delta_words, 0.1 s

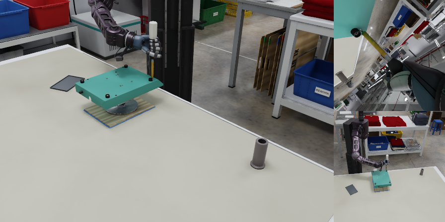R -24 446 1165, 60 5 -80, 78 17 60, 0, tips 29 54 86, 17 32 56, 4 30 57, -8 27 53, -19 26 51. Base. Camera 705, 0 51 86, 100 -1 0

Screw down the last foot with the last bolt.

R right 7 away 5 ccw 9t500502499i500507492m499510493r499510492l500509489 B500500500
